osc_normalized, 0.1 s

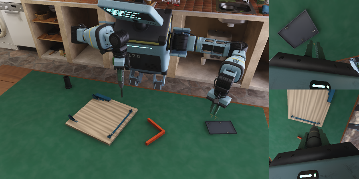R 512 -8 287, 1 -3 -100, -97 -26 0, 35. L 416 494 77, 0 -6 -100, -49 -87 5, 12. Base. Camera 1361 321 889, -76 -23 -60, -28 96 -1

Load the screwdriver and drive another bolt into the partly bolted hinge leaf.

[0.000, 0.000, 0.000, 0.000, 0.000, 0.000, 0.54, -0.021, 0.097, -0.015, 0.026, 0.002, 0.044, 0.78, 0.000, 0.000, 0.000]
